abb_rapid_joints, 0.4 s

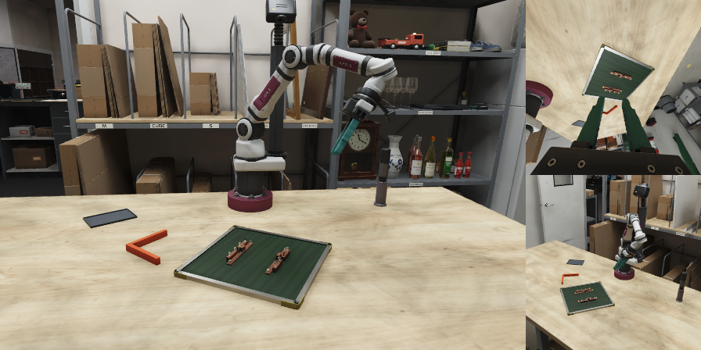R joints -43 32 72 -64 112 111, 371 195 1040, 14 -51 -85, 96 -13 24, 32. Camera 1264 -126 1212, -96 13 -25, 13 99 2
MoveAbsJ [-43.5,32.3,72.4,-64.4,111.5,111.4], vmax, fine, tool0;
g_MoveTo 32.0;

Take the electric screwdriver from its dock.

MoveAbsJ [-55.3,25.8,73.3,-61.6,111.4,106.5], vmax, fine, tool0;
g_MoveTo 53.4;
